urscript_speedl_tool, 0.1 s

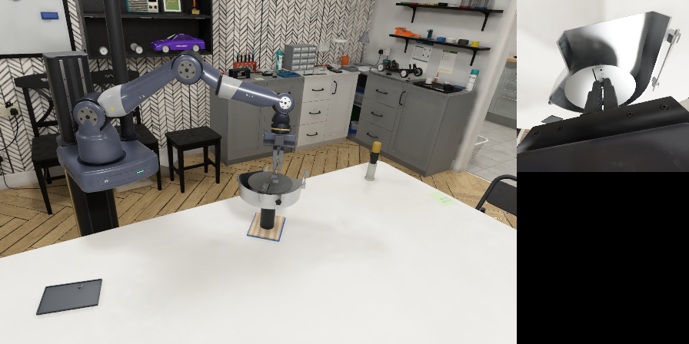R 95 552 1101, -4 94 -33, 99 0 -11, 6. Base. Camera 776, 2 46 89, 100 -5 0

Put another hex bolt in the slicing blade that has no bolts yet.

speedl(in_tool([0.000, -0.002, 0.007, 0.00, 0.00, 0.00]), a=5)
rq_move(254)
set_base([0.000, 0.000, 0.00])
